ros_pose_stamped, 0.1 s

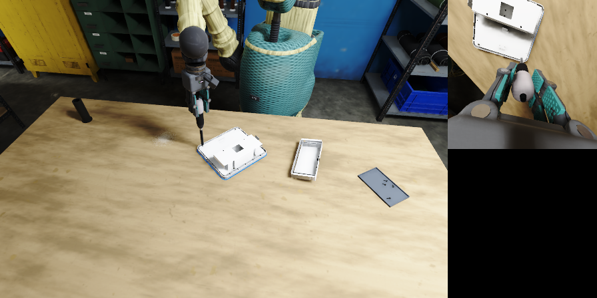R 678 10 218, 1 -2 -100, 94 -33 2, 32. Base. Camera 1209 475 750, -57 -38 -73, -55 83 -1
pose: {position: {x: 0.6782, y: 0.0098, z: 0.2180}, orientation: {x: 0.814, y: 0.580, z: 0.001, w: 0.011}}
gripper: {position: 0.0325}
base: {forward: 0.0000, left: 0.0000, turn_left: 0.000}

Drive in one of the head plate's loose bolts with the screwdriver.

pose: {position: {x: 0.6778, y: 0.0080, z: 0.2143}, orientation: {x: 0.814, y: 0.580, z: 0.002, w: 0.011}}
gripper: {position: 0.0002}
